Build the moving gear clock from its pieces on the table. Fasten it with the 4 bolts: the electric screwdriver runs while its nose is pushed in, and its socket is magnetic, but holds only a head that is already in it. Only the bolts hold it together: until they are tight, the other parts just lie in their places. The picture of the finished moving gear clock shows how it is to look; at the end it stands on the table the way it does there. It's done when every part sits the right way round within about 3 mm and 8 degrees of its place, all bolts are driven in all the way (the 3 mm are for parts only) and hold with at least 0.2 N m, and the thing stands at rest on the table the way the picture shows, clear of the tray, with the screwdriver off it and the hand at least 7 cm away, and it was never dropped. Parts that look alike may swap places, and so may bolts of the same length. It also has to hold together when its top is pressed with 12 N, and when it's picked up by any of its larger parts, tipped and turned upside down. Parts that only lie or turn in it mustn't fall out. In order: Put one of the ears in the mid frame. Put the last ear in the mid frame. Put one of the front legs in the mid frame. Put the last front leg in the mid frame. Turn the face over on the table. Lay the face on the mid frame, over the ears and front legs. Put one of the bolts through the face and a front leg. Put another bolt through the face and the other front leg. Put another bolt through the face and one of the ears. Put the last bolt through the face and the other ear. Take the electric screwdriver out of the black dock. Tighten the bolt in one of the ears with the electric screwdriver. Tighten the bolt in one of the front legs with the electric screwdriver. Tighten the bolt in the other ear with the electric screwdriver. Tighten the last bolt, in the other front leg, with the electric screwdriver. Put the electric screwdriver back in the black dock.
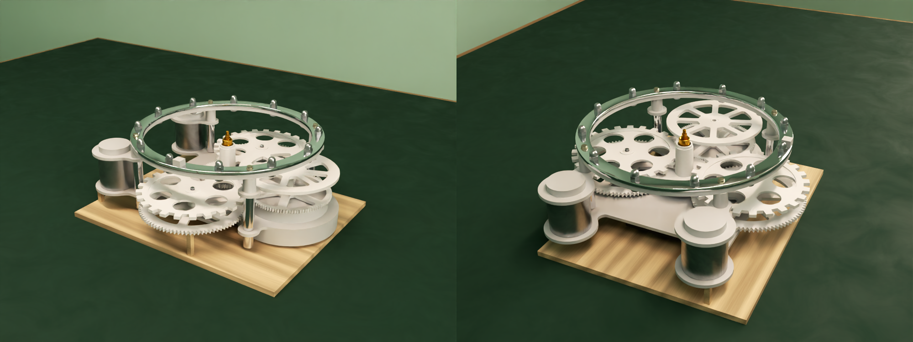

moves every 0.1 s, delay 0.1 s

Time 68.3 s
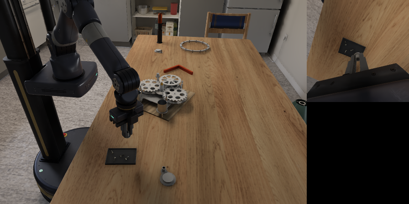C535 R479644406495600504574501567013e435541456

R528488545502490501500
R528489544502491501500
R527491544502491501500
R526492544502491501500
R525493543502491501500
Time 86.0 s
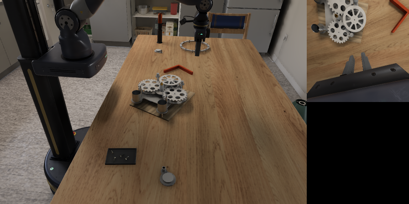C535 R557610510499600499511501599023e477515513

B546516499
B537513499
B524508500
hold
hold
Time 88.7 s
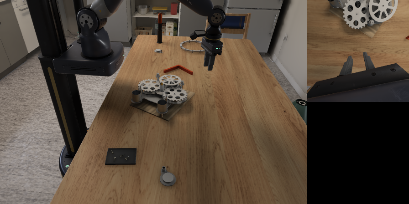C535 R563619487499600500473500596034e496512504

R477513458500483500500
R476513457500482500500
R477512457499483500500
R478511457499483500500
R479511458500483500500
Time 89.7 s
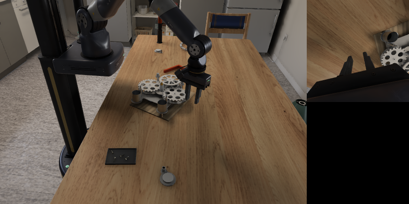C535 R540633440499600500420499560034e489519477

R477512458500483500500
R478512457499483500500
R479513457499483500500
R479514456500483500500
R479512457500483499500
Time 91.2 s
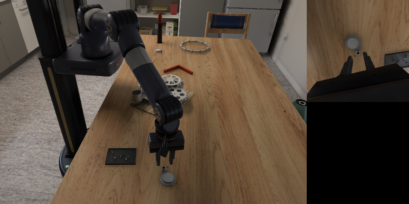C535 R512658381499600501401499484034e475557444

hold
hold
hold
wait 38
R499501501
R498507501
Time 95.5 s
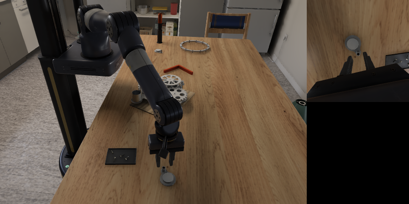C535 R512659381499600501401499484034e475558444

R498513501
R498513501
R499510502
R499508501
R499507501
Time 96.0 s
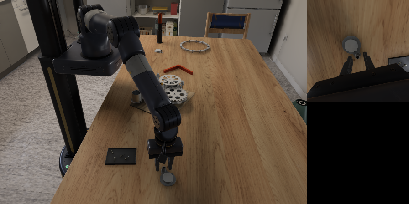C535 R512665382499600501401499484034e475562443

R499504501
hold
R500499501
R500499501500500500466
hold
hold
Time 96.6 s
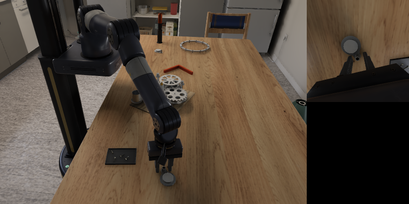C535 R512667382499600501401499484030e475564443

hold
hold
hold
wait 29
R499497501
R499488501
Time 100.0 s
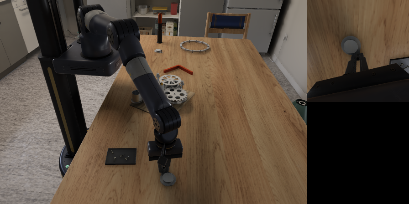C535 R512667382499600501401499484013e475564443

R499478501
R500473508500502500500
R500473516499505501500
R502478529499509503500
R503483540499513503500
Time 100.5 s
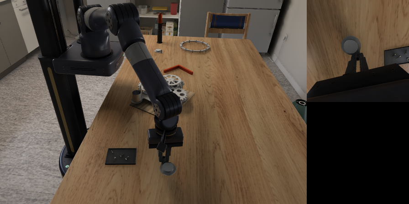C535 R512655386498600500401498489013e475551445

R503486547499515503500
R503487548499515504500
R504487550498515504500
R504488550497515503500
R503488549497514502500
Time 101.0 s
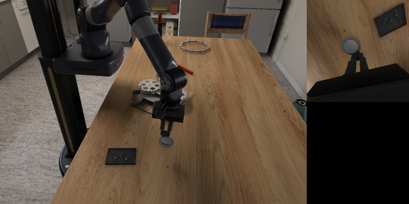C535 R513648412491600497402492518013e480531457

R503488548497514502500
R503488547497514502500
R503488546497514502500
R503488547496514501500
R504489548496514500500
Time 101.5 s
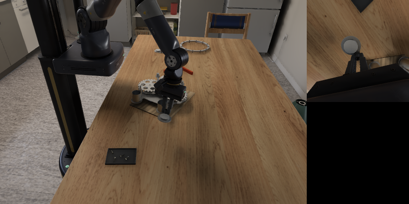C535 R515642438487599493410491544013e483517473

R503489548496514500500
R503489548496514500500
R503488549496513500500
R502489546496513499500
R501497536497510499500
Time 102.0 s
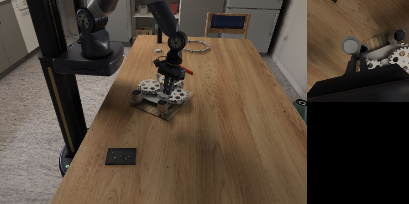C535 R517636464485598487424497565013e485507490

R500506524498507499500
R500513512
R500515503
R499510500
R499504500
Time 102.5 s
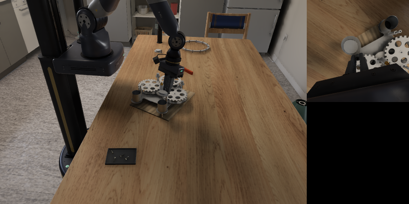C535 R517641473485598486430499572013e489508496

hold
hold
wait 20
R501502499500501500500
R502506499
R501506500
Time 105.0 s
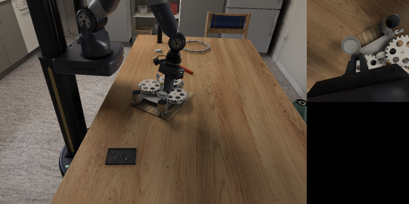C535 R517642473485598486431500572013e490509496

R500504501
R499503501
R499503500
R499502500
R499502499
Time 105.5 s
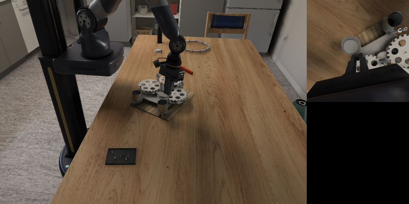C535 R518644473485598486431500572013e492511495

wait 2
R498502498
hold
R497502498
R496502497501500499500
R496503497503500497500
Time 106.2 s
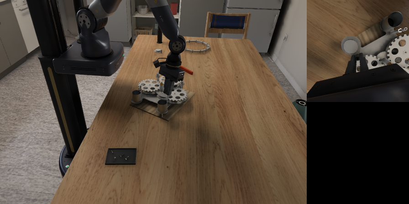C535 R517644473485598486431500572013e492511495

R497502498504500496500
R498500498505500495500
R498500498505500494500
R498500499506500493500
R499500499505500494500
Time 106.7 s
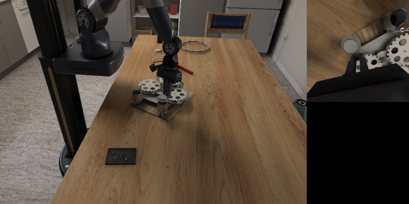C535 R517645473495600496431499572013e489510491

R499500499503500496500
hold
R499499500500500500500
hold
hold
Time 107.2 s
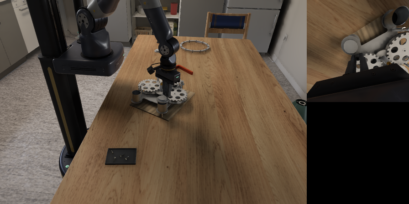C535 R517645473500600500431500572013e487509489

hold
R499500500
R499502500
R499504500
R499504501
R499504501
R499505500
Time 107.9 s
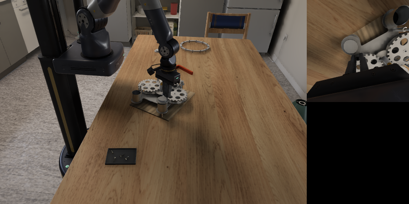C535 R517647473500600500431500572013e488510488

R499505500
R500504500
R500503500
hold
R500502501
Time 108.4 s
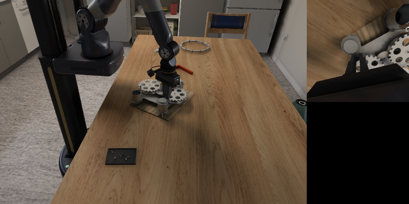C535 R517649473500600500431500572013e489512488

hold
R500500500
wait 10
R500500501500498500500
R500501501500497500500
R500501500500496500500
R500501500500496500500
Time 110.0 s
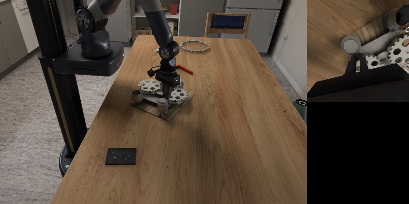C535 R517649473499600500430499571013e489512488

R500501500500499499500
R500501500500501499500
R500501500500503500500
R499501500500504500500
R499501501500503500500
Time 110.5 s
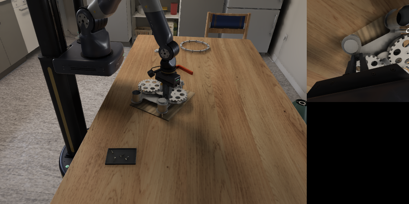C535 R517649473500600500429499571013e489512488

R499500501501504500500
R499501501501504500500
R499501501500504500500
R499501501500501501500
R499501501500498501500
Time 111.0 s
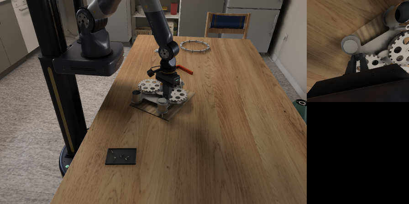C535 R517649473500600500434500575013e489512488

R499501501500497500500
R499501500500497500500
hold
hold
hold
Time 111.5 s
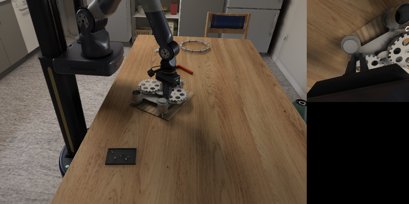C535 R517649473499600500431499573013e489512488

hold
hold
hold
R499501500500499499515
R499501500500499499510
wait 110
R500494500
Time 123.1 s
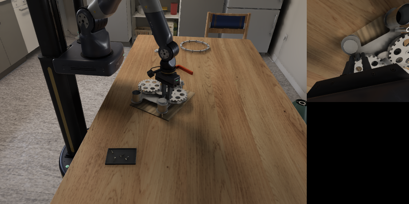C535 R517649473500600501431500572023e489512487

R499482500
R498474502500501500500
R498472507500502500500
R500477517500504500511
R500485532501508501500
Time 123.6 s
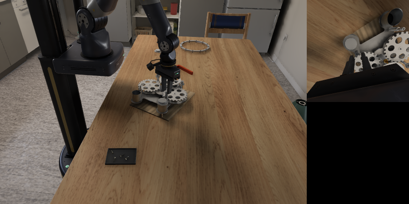C535 R517640474500600500432500573023e484505491

R500495543501511501500
R500502549500513500500
R500505551500513500500
R500505552501513500500
R501505554501514500500
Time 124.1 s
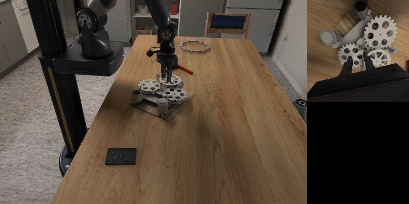C535 R517637496499600500448500585034e484501505

R501505553500514500500
R500505552500513500500
R500504552501513500500
R500503553501514500500
R500503552501514500500
